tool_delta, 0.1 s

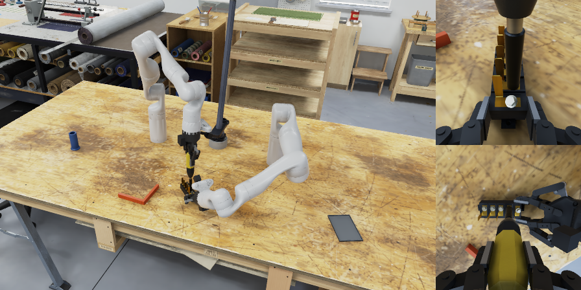R -89 881 1310, -3 100 -1, 47 1 -88, 31. L -77 1053 1277, -40 52 75, 88 0 47, 36. Camera 1078, 2 53 85, 100 -3 0

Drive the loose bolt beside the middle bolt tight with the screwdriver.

R500500494500500500470 L495501504500499500490
